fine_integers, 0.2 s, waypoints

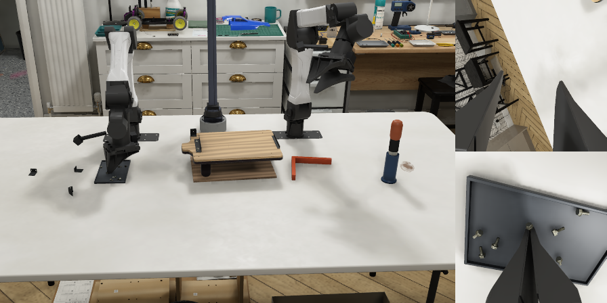R 338 -338 15, 1 -3 -100, -90 -44 1, 2. L 377 286 307, 58 -42 -70, -46 54 -71, 55. Camera 1876 -40 835, -90 5 -44, 5 100 0
33765,-33841,1523,26439,-16554,380,185,37688,28627,30664,-9790,23822,-9245,5451

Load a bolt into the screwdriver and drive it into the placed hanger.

33755,-33823,1523,26444,-16557,374,0,37307,32707,32041,-12019,22001,-9717,6031
